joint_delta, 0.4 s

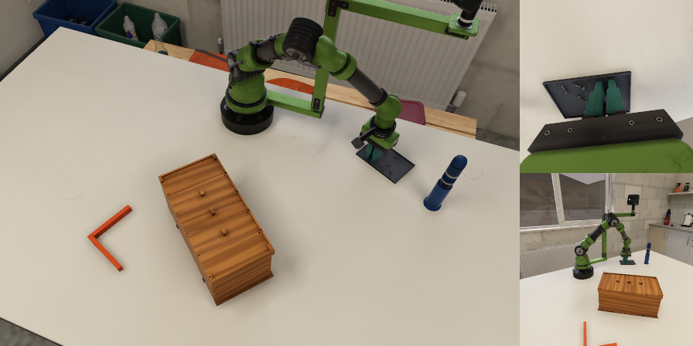R joints -52 42 42 108 -48 50 -58, 25 415 16, -7 3 -100, -40 -92 0, 10. Camera 871 370 1014, -54 -20 -82, -36 93 1

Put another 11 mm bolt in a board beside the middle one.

R501500500500500499500490
